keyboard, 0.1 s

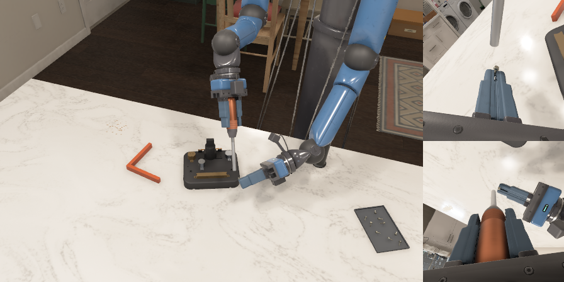R 55 670 808, 7 80 -60, 80 31 51, 32. L 92 815 709, -91 23 -34, -10 67 74, 2. Base. Camera 1674, 0 68 74, 100 0 0

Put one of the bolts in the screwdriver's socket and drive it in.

R> x32 L> a4 r1 w1 i1 q1 j1 x2
